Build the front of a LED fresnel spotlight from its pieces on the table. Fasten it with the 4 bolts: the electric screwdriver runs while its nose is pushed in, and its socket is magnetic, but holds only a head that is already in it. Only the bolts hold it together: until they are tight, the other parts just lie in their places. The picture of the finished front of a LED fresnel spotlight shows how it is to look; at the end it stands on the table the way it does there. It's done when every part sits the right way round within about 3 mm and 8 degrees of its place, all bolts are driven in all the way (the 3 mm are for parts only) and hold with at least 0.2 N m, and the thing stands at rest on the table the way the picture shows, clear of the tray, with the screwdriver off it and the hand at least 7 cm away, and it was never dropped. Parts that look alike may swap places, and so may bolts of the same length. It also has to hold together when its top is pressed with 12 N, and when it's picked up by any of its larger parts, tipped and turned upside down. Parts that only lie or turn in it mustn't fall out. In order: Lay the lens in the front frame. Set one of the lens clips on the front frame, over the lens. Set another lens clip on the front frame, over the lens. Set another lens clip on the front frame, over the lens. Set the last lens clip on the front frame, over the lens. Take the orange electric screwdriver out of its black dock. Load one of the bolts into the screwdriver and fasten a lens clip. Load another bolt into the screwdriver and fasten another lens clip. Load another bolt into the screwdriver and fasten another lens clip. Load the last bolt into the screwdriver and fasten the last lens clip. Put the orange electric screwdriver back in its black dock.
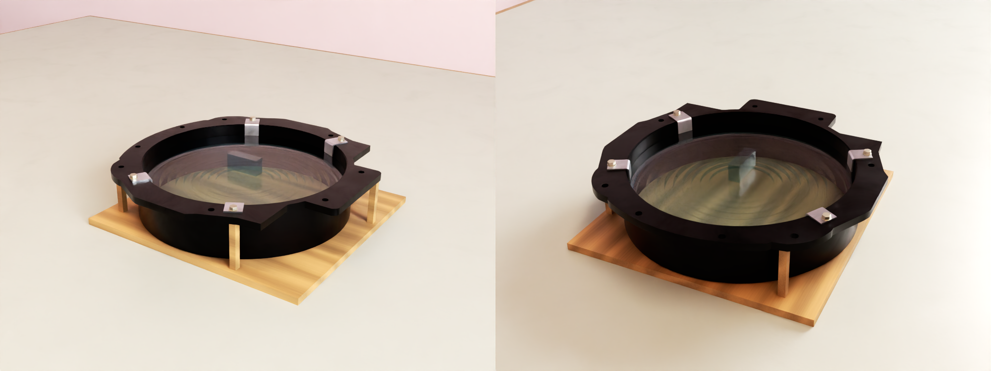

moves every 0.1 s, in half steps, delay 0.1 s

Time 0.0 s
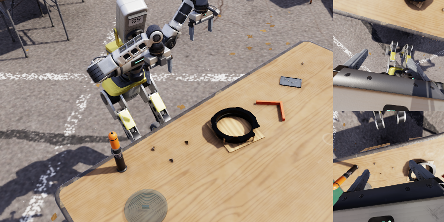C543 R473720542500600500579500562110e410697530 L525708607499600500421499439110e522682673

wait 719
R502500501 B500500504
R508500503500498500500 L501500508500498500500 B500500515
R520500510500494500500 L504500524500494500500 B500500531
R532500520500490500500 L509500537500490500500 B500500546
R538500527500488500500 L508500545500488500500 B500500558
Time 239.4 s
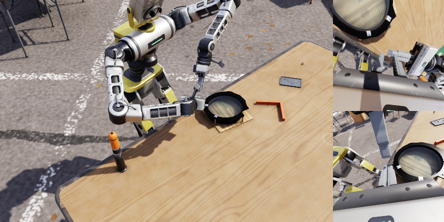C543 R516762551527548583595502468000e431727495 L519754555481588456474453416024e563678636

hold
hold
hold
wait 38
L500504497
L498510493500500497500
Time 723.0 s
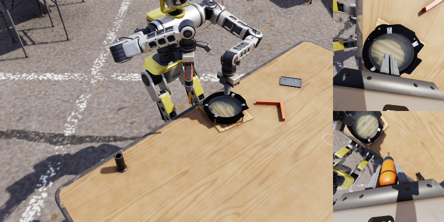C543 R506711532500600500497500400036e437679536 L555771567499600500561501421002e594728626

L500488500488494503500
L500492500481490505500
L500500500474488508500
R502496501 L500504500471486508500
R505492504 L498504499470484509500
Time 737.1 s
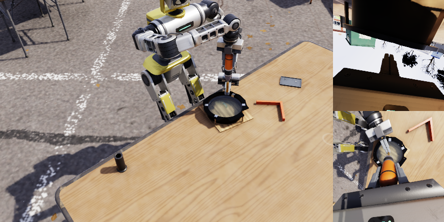C543 R555726567500600500593500463036e487681543 L555771566479510403598501479001e581766690

hold
hold
hold
hold
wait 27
L500500500500500500515
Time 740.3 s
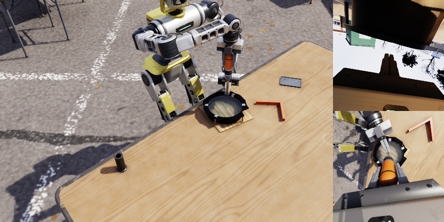C543 R555726567500600500593500463036e487681543 L555771566479510403598501479001e581766690

L500500500500500500514
hold
hold
R500492500
R500486500
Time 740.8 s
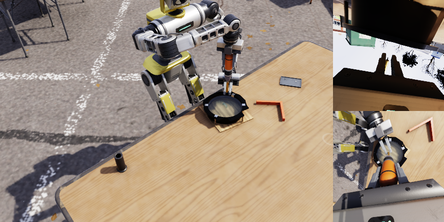C543 R555726567500600501593500463036e487682543 L555771566479510403598501479015e581766690

R500478500
R500472500
R500474500e499482507
R500480500
R500486500
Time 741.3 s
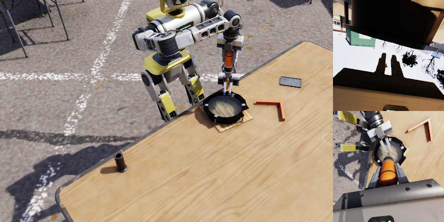C543 R555722567500600501593500463036e487679544 L555771566479510403598501479015e581766690

hold
hold
hold
hold
hold
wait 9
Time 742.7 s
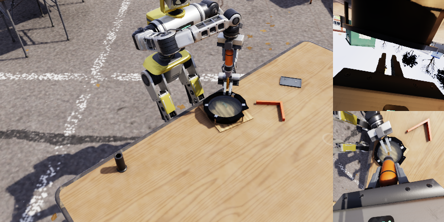C543 R555720567500600500593500463036e487678544 L555771566479510403598501479015e581766690

hold
hold
hold
hold
hold
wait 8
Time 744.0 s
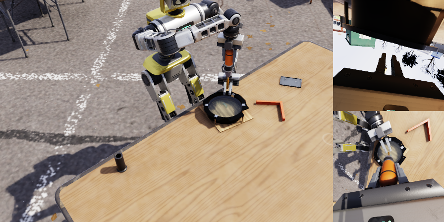C543 R555720567500600500593500463036e487678544 L555771566479510403598501479015e581766690

hold
hold
hold
hold
hold
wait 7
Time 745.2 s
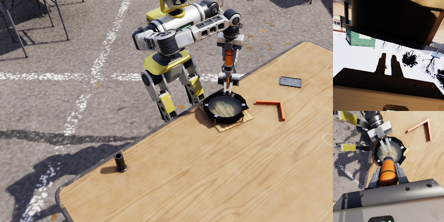C543 R555720567500600500593500463036e487678544 L555771566479510403598501479015e581766690

hold
hold
hold
hold
hold
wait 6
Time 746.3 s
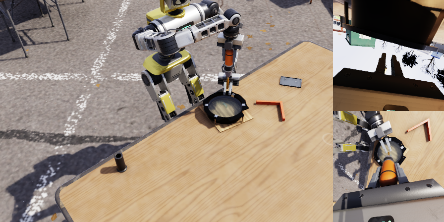C543 R555720567500600500593500463036e487678544 L555771566479510403598501479015e581766690

hold
hold
hold
hold
hold
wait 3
